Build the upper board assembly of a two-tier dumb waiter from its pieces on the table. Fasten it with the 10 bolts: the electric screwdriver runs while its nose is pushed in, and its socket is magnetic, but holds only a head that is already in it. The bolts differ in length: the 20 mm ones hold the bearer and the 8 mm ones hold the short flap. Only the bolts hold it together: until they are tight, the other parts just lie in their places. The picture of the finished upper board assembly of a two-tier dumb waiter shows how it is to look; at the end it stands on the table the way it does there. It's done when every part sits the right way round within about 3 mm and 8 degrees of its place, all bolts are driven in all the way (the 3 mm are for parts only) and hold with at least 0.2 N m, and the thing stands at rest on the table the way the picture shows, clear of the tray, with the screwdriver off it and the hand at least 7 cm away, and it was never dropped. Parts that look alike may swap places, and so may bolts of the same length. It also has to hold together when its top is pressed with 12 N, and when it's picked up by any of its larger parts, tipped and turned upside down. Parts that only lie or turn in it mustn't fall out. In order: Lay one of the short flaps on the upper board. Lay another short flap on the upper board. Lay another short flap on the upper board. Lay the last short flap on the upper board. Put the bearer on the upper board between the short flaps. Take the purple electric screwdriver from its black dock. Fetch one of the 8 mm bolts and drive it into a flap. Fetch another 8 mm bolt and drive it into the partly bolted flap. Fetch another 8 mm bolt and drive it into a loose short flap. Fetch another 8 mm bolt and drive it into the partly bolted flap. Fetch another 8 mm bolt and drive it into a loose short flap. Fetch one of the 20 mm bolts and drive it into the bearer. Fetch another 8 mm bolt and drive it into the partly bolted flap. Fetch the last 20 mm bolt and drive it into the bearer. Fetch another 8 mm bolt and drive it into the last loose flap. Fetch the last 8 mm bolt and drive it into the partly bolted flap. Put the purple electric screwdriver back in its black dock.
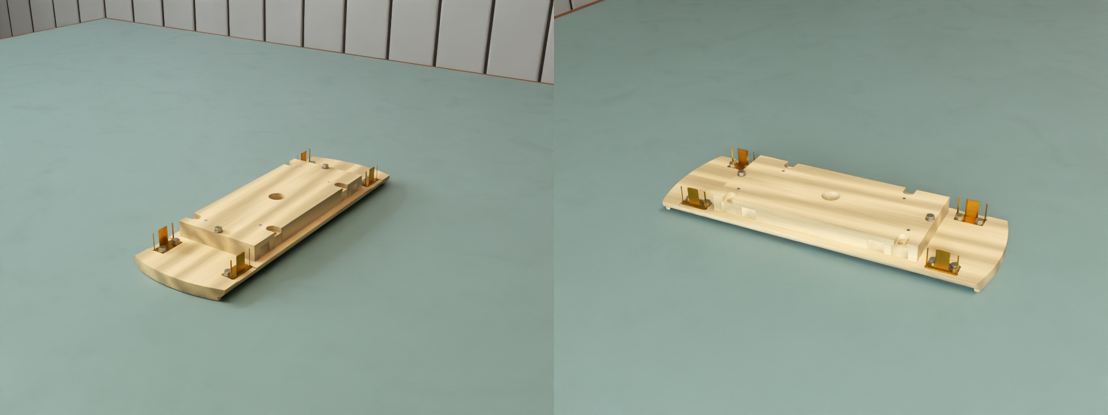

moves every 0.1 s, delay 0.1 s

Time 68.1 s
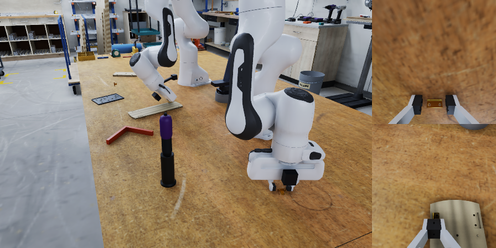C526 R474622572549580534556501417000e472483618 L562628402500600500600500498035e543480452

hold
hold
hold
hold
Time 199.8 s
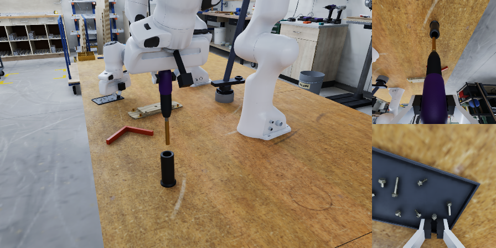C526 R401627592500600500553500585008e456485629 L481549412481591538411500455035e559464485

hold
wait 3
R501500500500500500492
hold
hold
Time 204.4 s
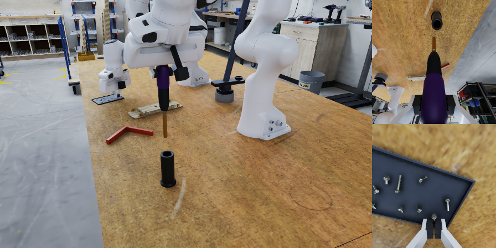C526 R401624592500600500553500585002e458482630 L478548425481591537411500455035e565463490

R501484497498508498500 L489492547
R505487496496515497500 L489491548
R511490495494523495500 L488492549
R513492493492529493500 L489492549
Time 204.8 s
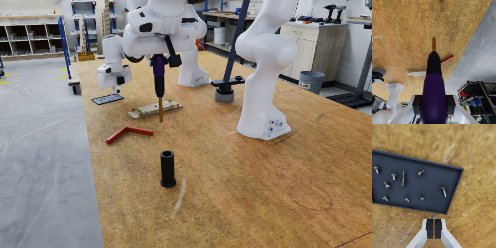C526 R403618590503600494570502571002e461479634 L473544446481591537411500455035e574463498

R515494491491533491500e504495506 L488493549
R515494491491535489500 L486493549
R516494492492535487500 L486495547500501500500
R515493491492534485500 L487496544
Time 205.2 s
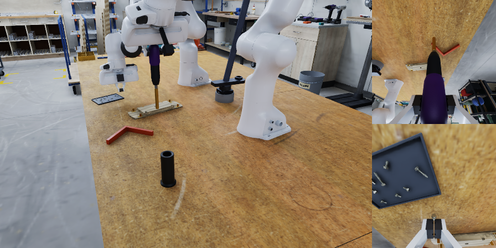C526 R410615586511597477596496526002e462477637 L467542468481591537411500455035e580464503

R515493491493533484500 L488498545
R516494492494533483500 L488499549
R516493492495533481500 L488501552
R515493492495532479500 L489503552
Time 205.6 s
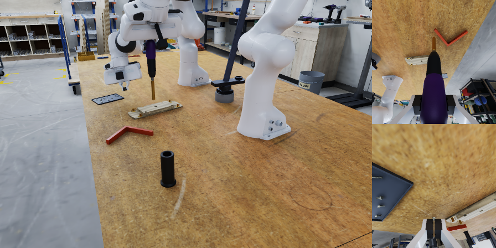C526 R417612583518590460593471477002e464475640 L462542489481591537411500455035e583465505

R515493492496532477500 L489504550
R516494493496532475500 L489504548
R516494492497530474500 L489505549
R516494492498528474500 L489506551
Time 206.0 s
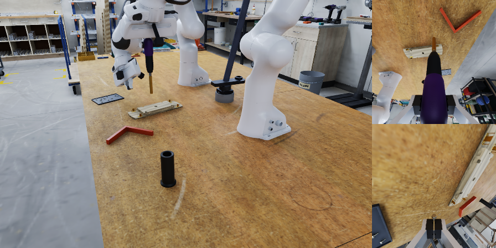C526 R424609579526579444556441442002e465474642 L458544510481591537411500455035e582465505

R515493492498527473500 L489506549
R515494493498526472500 L489506546
R515495493499524471500 L489506545
R515495492500522470500 L488506548
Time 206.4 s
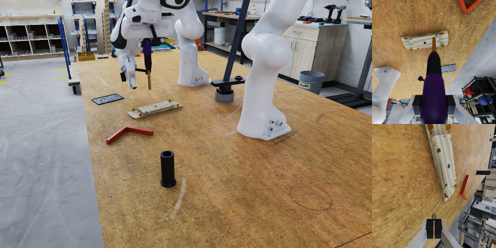C526 R430607575531566431501428431002e465473643 L454547531481591537411500455035e576464506

R516497492500521468500 L486506550
R517500493501520468500 L485507551
R516504493501519467500 L486507550
R515505493501517466500 L488508548
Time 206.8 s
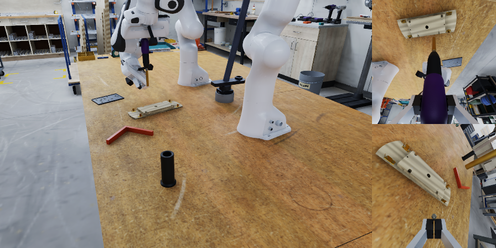C526 R437606572535551421447442439002e461475643 L448551553481591537411500455035e564463507

R515506493501515465500 L490507540
R514505493502514465500 L493507531
R513504493502512468500 L495507520
R511504494501509473500 L498507511
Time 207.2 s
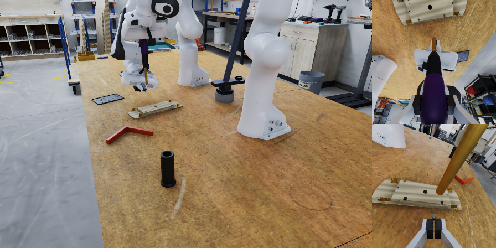C526 R444609568539532414412485455002e453480642 L445555568481591537411500455035e555464507

R508503496501506481500 L499505503
R505503499500504488500 L499503500
hold
R501501500500500499500 L500500499
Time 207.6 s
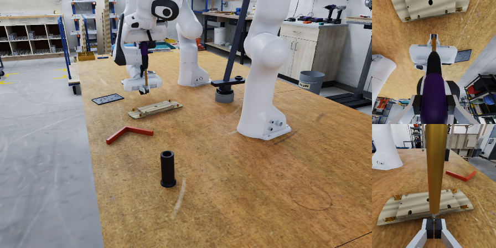C526 R446610567539525412409499459002e449483642 L445556568481591538410500455035e554464507

hold
R500500500
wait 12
L500501500
L500502499
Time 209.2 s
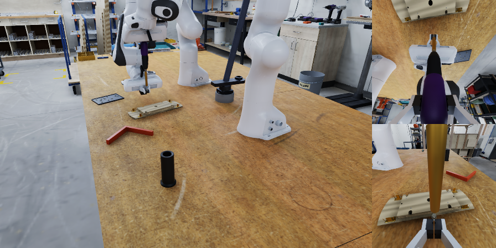C526 R446610567539526412409499459002e450483642 L445556568481591538411500455035e553464507

L501504499
L501505500
L501506501
R500499500 L500504500
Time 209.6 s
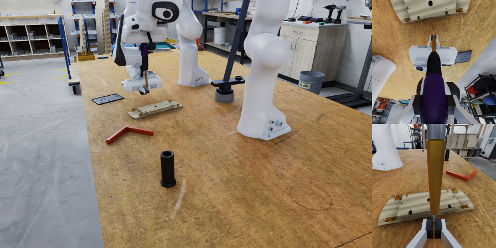C526 R446610567539526412409499459002e450483642 L446558568481591538410500455035e552464507

L499502500
L499501500
L500501500
L501501500
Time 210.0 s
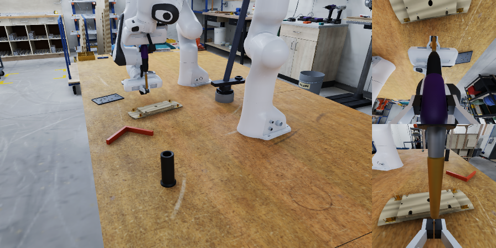C526 R446610567539526412409499459002e450483642 L445560568481591538410500455035e551465507

hold
hold
hold
hold
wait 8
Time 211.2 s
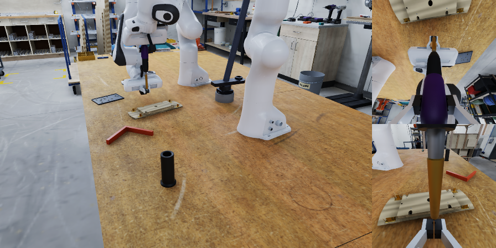C526 R446610567539526412409499459002e450483642 L445560568481591538410500455035e552465507

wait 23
L500501500
L500502500
L500503500
L500505501
L500506501
L500506501
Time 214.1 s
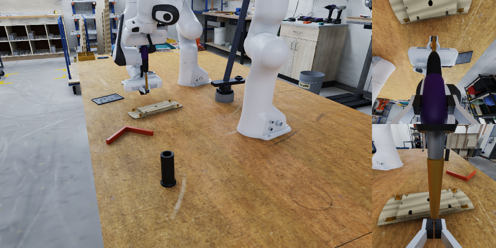C526 R446610567539526412409499459002e450483642 L445561569481591538411500455035e551465507

L500505501
hold
hold
L500504501
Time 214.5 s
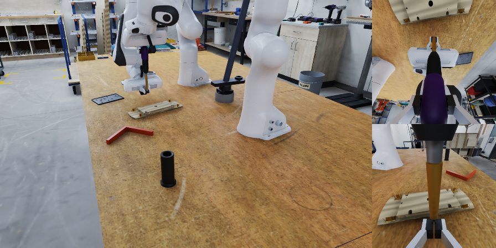C526 R446610567539526412409499459002e450483642 L445561569481591538411500455035e550465507

L500501500
L501499500
L501498500
L501498500
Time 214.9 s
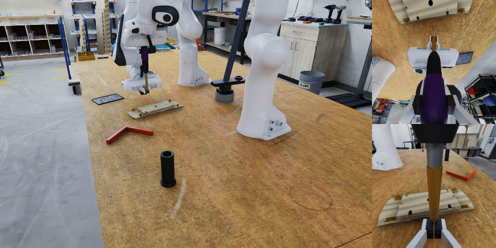C526 R446610567539526412409499459002e450483642 L445561569481591538411500455035e551465507

L501498500
hold
hold
hold
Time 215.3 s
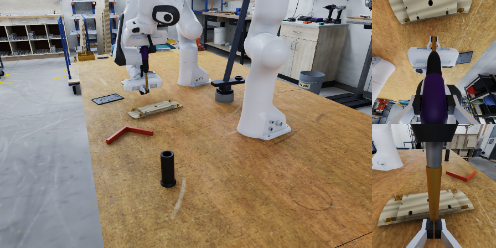C526 R446610567539526412409499459002e450483642 L446561569481591538410499455035e551465507

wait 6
R500501500500500500515
R500501500500500500512
hold
hold
hold
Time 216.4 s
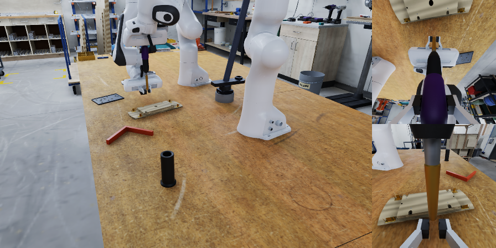C526 R446610567539526412409499459014e450483642 L446561569481591538410500455035e551465507

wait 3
L500499500
R499500503
R499500506 L500498500
R496500510 L500497499
R494499513 L499496498
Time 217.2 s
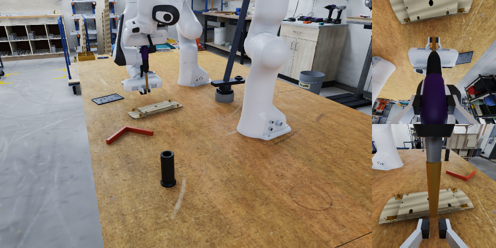C526 R446610569539526412409499459014e449483643 L446560569481591538410500455035e551465507

R490499516501500502500 L496499493
R487499517503499505500 L493504486
R481501515506496511500 L489511477
R475502512509494517495 L487515470
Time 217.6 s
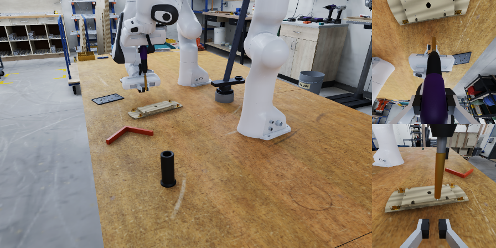C526 R441610576539531413409496458014e452480645 L443561564481591538410500456035e550465506

R468503509513491524500 L485518465
R463504507517488529500 L483518464
R459506506519485531505 L485519468
R457507507521483531500 L488517474
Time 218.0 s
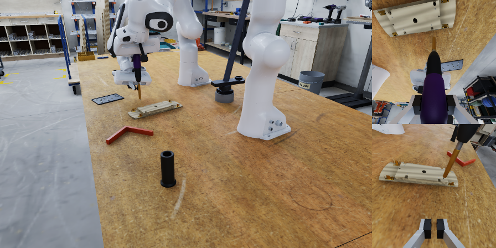C526 R426611581535560428423475442008e458477643 L436569550481591538410500456035e542466503

R458507509521481530500 L492511484
R460507510521480527500 L495504491
R462509511522479524500
R463509510523478522500
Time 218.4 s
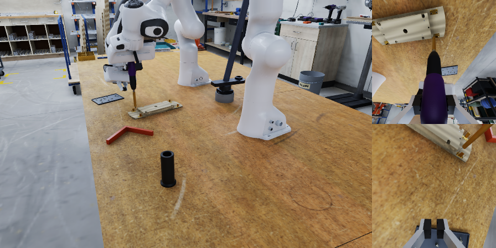C526 R409614585521589460456472415008e459478638 L433574544481591538410500456035e539467502

R465510508522479519500
R468510506520481516500 L500499500
R476511505515485512500
R484510503510490508500
